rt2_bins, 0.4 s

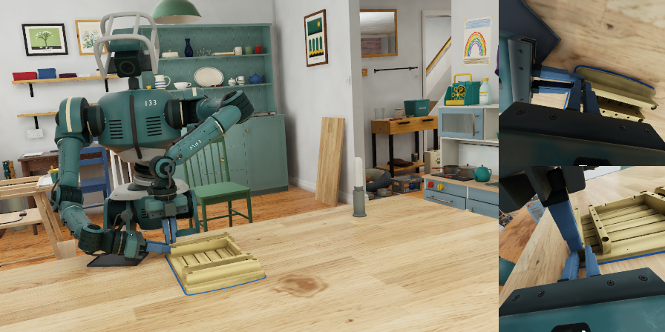R 468 96 29, -21 93 -31, 97 22 0, 13. L 459 107 53, 0 0 -100, -30 95 0, 6. Base. Camera 1702 215 447, -98 11 -16, 12 99 -8

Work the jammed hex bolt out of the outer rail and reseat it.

0 128 128 128 128 128 128 255 128 128 128 128 128 128 255 128 128 128
